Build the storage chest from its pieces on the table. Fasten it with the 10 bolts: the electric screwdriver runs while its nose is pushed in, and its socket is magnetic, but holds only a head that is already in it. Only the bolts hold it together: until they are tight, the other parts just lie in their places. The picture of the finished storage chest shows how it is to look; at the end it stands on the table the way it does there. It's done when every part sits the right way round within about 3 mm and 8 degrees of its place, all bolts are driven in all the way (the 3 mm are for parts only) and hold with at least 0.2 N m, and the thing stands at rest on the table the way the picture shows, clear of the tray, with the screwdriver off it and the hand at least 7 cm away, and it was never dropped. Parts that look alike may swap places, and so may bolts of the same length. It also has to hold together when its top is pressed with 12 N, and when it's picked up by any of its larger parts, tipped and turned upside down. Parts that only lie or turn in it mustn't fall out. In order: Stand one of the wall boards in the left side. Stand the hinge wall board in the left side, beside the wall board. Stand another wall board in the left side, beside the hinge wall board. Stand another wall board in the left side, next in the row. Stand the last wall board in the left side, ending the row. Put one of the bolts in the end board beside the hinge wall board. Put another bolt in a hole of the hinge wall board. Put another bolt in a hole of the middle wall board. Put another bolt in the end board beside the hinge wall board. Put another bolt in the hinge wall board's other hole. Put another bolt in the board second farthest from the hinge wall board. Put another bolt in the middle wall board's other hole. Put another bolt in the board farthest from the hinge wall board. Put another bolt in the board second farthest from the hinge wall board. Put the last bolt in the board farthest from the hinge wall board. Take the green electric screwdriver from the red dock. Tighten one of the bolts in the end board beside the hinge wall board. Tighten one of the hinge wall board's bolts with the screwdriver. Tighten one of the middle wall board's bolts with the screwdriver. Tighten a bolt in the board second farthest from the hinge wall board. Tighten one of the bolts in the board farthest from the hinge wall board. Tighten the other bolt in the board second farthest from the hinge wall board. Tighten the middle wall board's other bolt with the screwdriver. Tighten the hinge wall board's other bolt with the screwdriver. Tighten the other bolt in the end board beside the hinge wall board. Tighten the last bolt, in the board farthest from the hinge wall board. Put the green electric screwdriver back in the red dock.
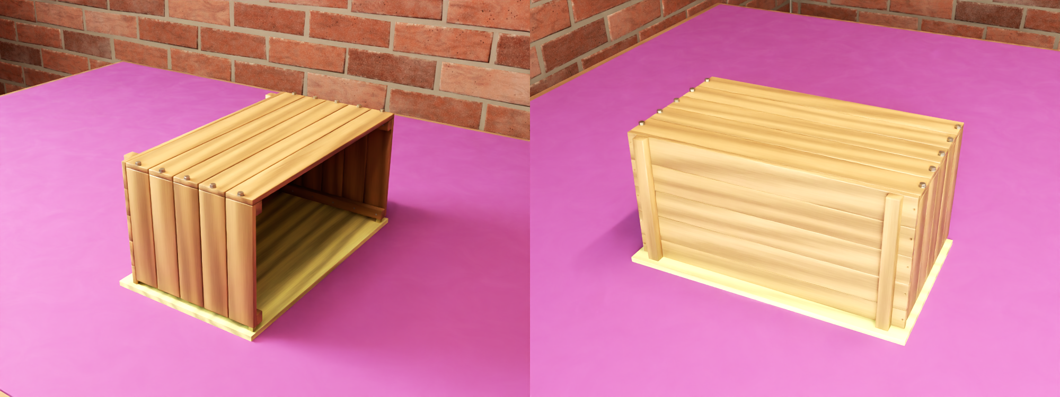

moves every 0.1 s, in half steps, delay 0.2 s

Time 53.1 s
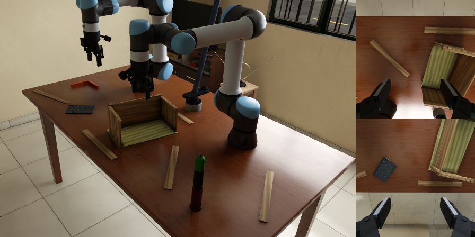C529 R402634612500600500567500426085 L465643544501600500433500574085

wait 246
R499502494500496500500 L506508499500496500500
R497502486500492500496 L513518500500492500492
R494504472500486500500 L525534500500486500500
R491504459500478500494 L537550500500480500493
R486504441500468500500 L549566498500472500500
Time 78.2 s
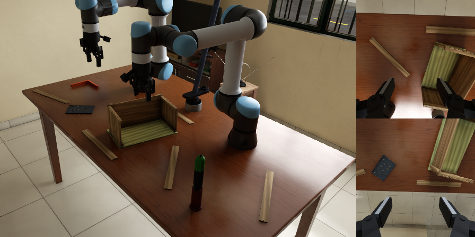C529 R401634608500600500572500430081 L468647544501600500428500570077

R482500425500460500493 L557576496500468500493
R484500413500454500500 L562580496500466500500
R488504404500448500494 L564582497498466501495
R497528411500446500500 L564584497498466501500
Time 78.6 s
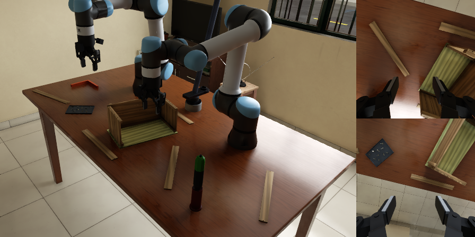C529 R398634593500600501589500454071 L480663543501600501414500552062

R502556428497446499497 L563584498500466500500
R504580457497448499500 L562586500500464500500
R503596485498450501500 L559584500498466501500
R503604496498450501500 L550578500497472499500
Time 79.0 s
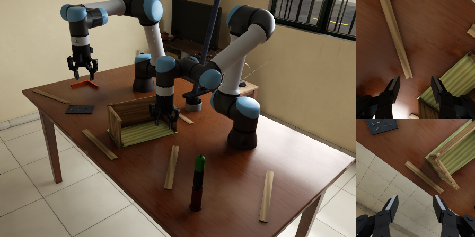C529 R398645577501600501600499493063 L494682542500600501404500527057

R502608499500448500496 L539572501499480498503
R503606501498450501500 L522564502500488500500
R504606500498450501497 L510560501500494500496
R503602501498452501500 L503542501
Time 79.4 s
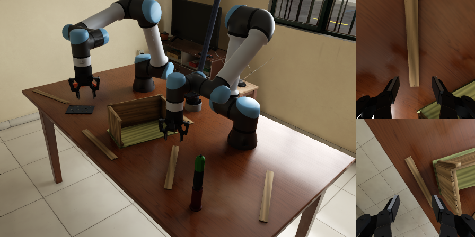C529 R398665576500600501596499527058 L502696542500600501401500511060

R501598502500454500500 L500526500
R501588502500462500500 L500514500
R500574500498474501500
R499566498498486501500
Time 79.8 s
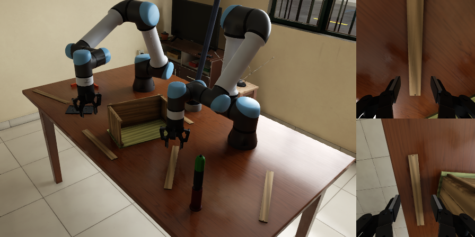C529 R399688576501600502580498559056 L503705542500600501400500510056

R500562500498492501500
R503546501
R502528499
R502516499
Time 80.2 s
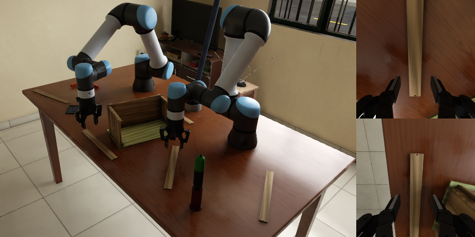C529 R399702576500600501574500568056 L503705542500600501400500510056

hold
hold
hold
hold
hold
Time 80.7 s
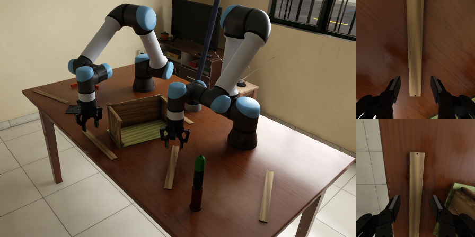C529 R399704576500600500574500567056 L503705542500600501400500510056

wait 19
R500502500500500500497
R502508499500502500507
R502520499501504497490
R501532497501504497495
R501538497500504500500
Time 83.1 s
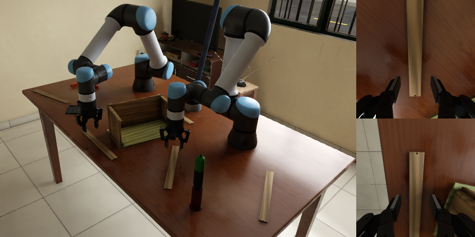C529 R399706576501600501575499566048 L503705542500600501400500510056

R504536498
R503528501
R503520501
R500514500500502500503
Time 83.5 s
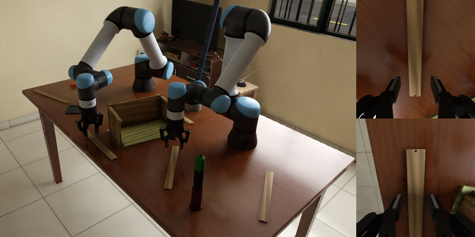C529 R400714576501600501576499565048 L503705542500600501400500510056

R500508500500502500503
R500502500500500500496
hold
hold
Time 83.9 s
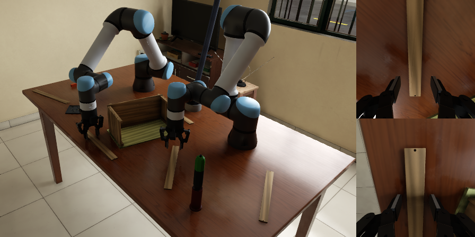C529 R400716576501600501576499564051 L503705542500600501400500510056

hold
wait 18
R500500500500500500490
hold
hold
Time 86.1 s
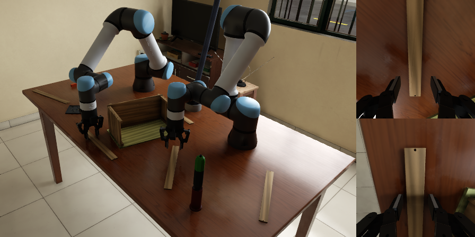C529 R400716576501600501576499565046 L503705542500600501400500510056

hold
R500500500500500500494
hold
R500500500500500500490
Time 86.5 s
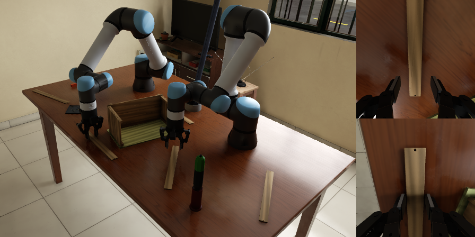C529 R400716576501600501576499565031 L503705542500600501400500510056

R500500500500500500490
R500500500500500500490
hold
hold
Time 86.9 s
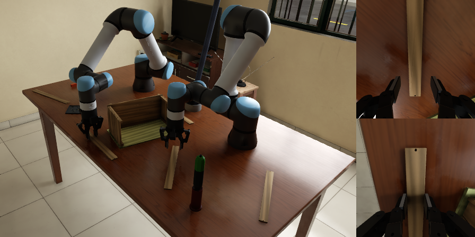C529 R400716576501600501576499565030 L503705542500600501400500510056

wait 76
R500494500
R500484500
R500466500
R502448499500498500500
R504432498500496500500
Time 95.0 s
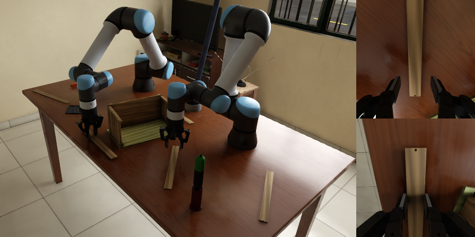C529 R400712576501600501576499565030 L503705542500600501400500510056

R504424498500492500500
R505412497500486500500
R507402496502482499500
R507392496500478500500
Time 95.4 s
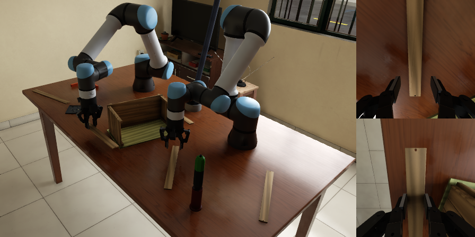C529 R400698575500600500573500568030 L503705542500600501400500510056

R508392498502478499500
R508392498502478499500
R509392495502476499500
R510390497499476498500
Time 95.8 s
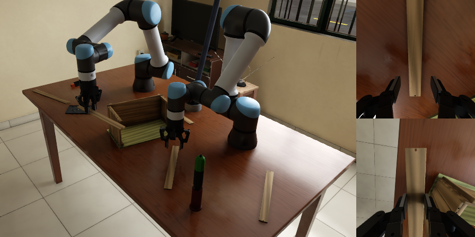C529 R402672574500600501560499580030 L503705542500600501400500510056

R509392500499478498500
R508390498500478500500
R508394498502478499500
R507394496502476499500
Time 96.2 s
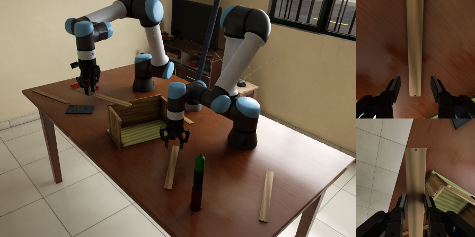C529 R404648574500600500545500590030 L503705542500600501400500510056

R506396494502476499500
R505396493502478499500
R504392495502478499500
R519398501502476499500
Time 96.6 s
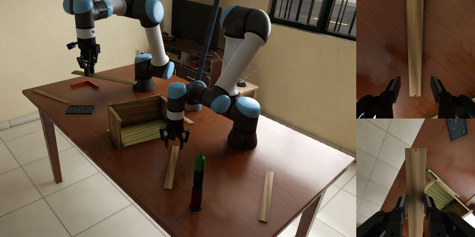C529 R406625573500600500528500596030 L503705542500600501400500510056

R544410506502474499500
R566434516500474500500
R581466531502474499500
R581504544502474499500
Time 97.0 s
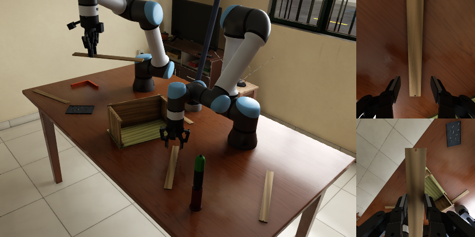C529 R412606574500600500512500599030 L503705542500600501400500510056

R573538554500474500500
R559568550499474498500
R541588537499476498500
R524600528500476500500
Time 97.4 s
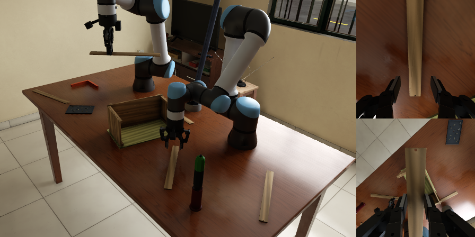C529 R429610584500600501492499600030 L503705542500600501400500510056

R517602527498476501500
R514604526498476501500
R511602524498478501500
R512602523498478501500
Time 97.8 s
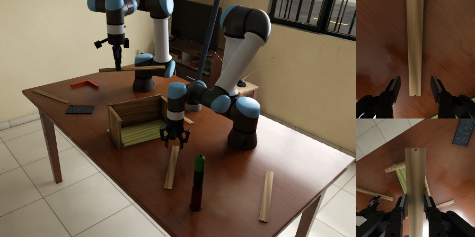C529 R435635591500600501471499596030 L503705542500600501400500510056

R514600522498478501500
R512596518498480501500
R511588517500482500500
R508572511499486498500
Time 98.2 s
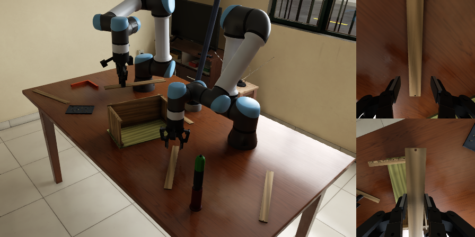C529 R438657596499600501456499590030 L503705542500600501400500510056

R506560506
R501544502500498500500
R499532498
R499518498
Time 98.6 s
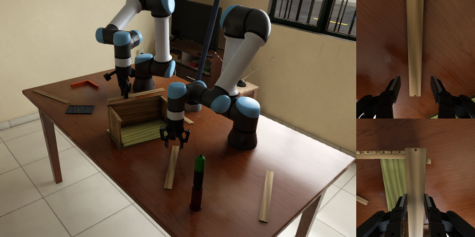C529 R439671598500600501450499587030 L503705542500600501400500510056

hold
hold
hold
hold
hold
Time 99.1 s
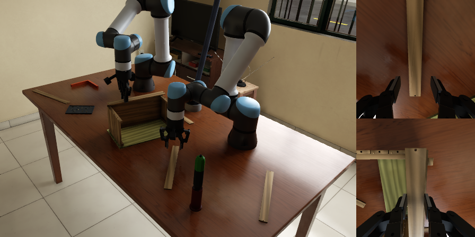C529 R439673598500600501450499586030 L503705542500600501400500510056

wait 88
R500504500498500501500
R501508502499498503500
R501510502499498503500
R500508500
hold
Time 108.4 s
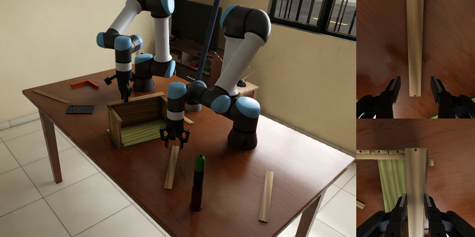C529 R439674598499600500449499586030 L503705542500600501400500510056

R500502500
hold
hold
hold
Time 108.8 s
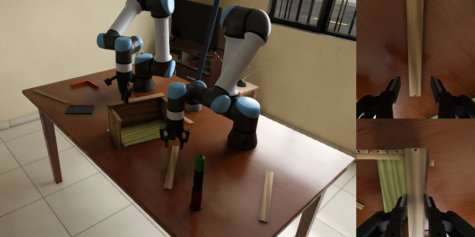C529 R439675598498600500449499586030 L503705542500600501400500510056

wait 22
R500502500
R500504500
R500506500
R500504500
R501504502
R503504501
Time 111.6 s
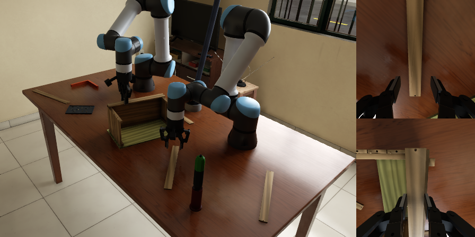C529 R439676598498600500449499586030 L503705542500600501400500510056

R500506500
R500506500
R500506500
R500506500
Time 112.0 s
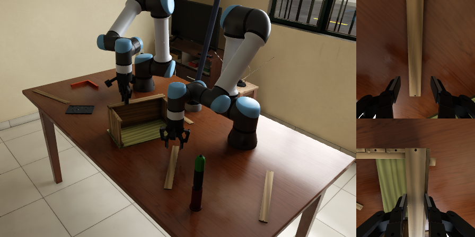C529 R439677598499600501449499586030 L503705542500600501400500510056

R500500500
hold
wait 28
R500500500500498500515
hold
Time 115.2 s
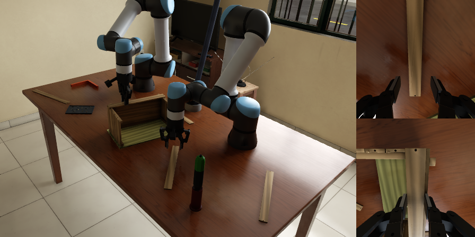C529 R439677598498600500449499586030 L503705542500600501400500510056

R500500500500500500508
R500500500500500500500
hold
hold
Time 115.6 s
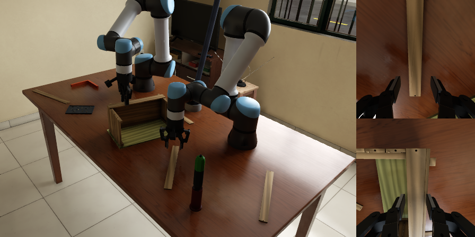C529 R439677598498600500449499586039 L503705542500600501400500510056

hold
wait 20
R500500500500500500505
R500494500
R501486502500500500507
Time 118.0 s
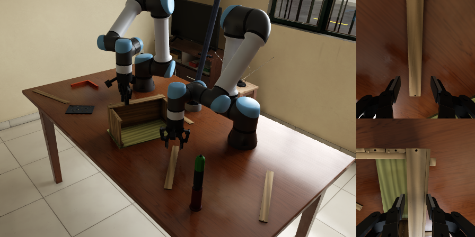C529 R439677598498600500449499586046 L503705542500600501400500510056

R511478508
R527474515500500500508
R549478528
R569488542500500500509
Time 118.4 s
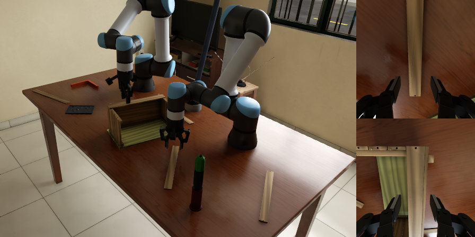C529 R442673600498600500449499586061 L503705542500600501400500510056

R581496547
R584496545500500500508
R585496547
R581496547502500499505
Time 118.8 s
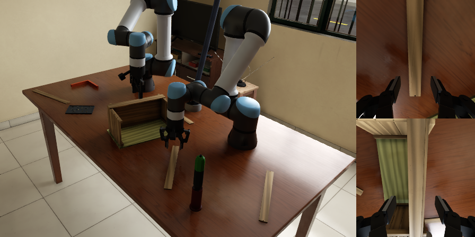C529 R456671608498600500449499586077 L503705542500600501400500510056

R570496541
R557496533
R540496524
R526500513
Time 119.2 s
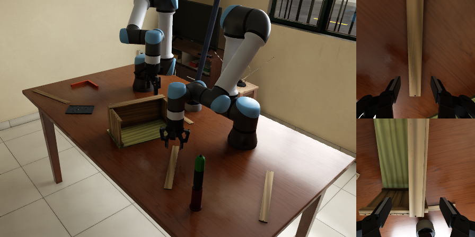C529 R474670618498600500449499586083 L503705542500600501400500510056

R513502507
hold
hold
hold
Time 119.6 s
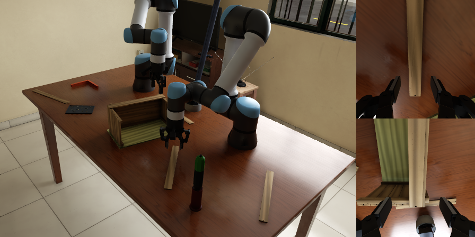C529 R478670620498600500449499586083 L503705542500600501400500510056

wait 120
L500502500500500500503
L500508500
L502518499500500500490
L502530499
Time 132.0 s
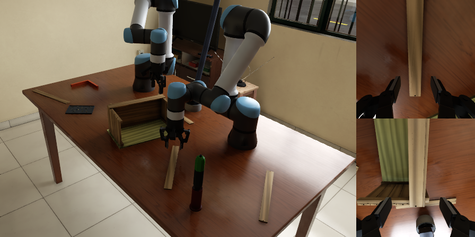C529 R478670620498600500449499586083 L503705542500600501400500510059

L503538501497500499490
L501538502
L500532500
L500524500
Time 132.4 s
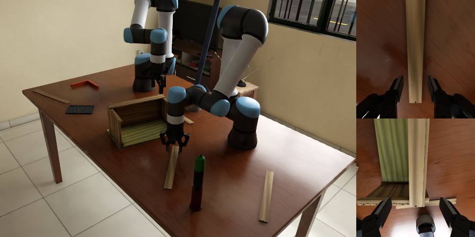C529 R478670620498600500449499586083 L503712542501600500401501510046

L500514500
L500506500
L500502500
hold
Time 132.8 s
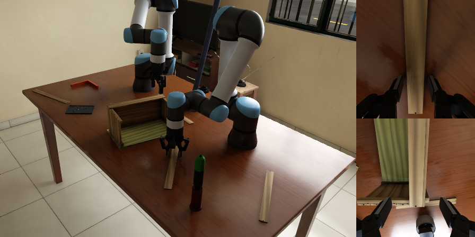C529 R478670620498600500449499586083 L503716542501600500400501510046

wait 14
L500498500
hold
L502498499
hold
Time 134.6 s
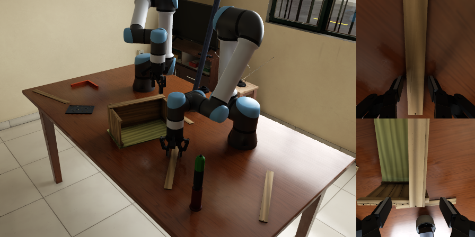C529 R478670620498600500449499586083 L503717542501600499400501510046

hold
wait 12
L500500500500500500491
hold
hold
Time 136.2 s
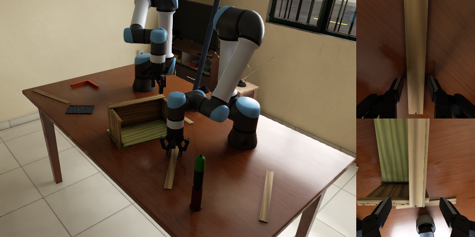C529 R478670620498600500449499586083 L503716542501600499400501510046

hold
L500500500500500500494
hold
L500500500500500500490
